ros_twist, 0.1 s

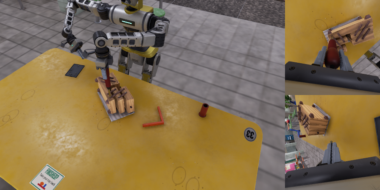R 315 -263 156, 23 74 -63, 19 -67 -72, 2. L 540 125 321, 1 0 -100, -94 -34 -1, 34. Base. Camera 1148 668 1008, -60 -32 -73, -47 88 0

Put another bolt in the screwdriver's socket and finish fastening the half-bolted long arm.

right_twist: {linear: {x: -0.001, y: 0.114, z: 0.009}, angular: {x: 0.24, y: -0.90, z: 0.62}}
right_gripper: {position: 0.000}
left_twist: {linear: {x: 0.001, y: -0.003, z: -0.007}, angular: {x: 0.00, y: 0.00, z: 0.00}}
left_gripper: {position: 0.000}
cmd_vel: {linear: {x: 0.000, y: 0.000}, angular: {z: 0.00}}
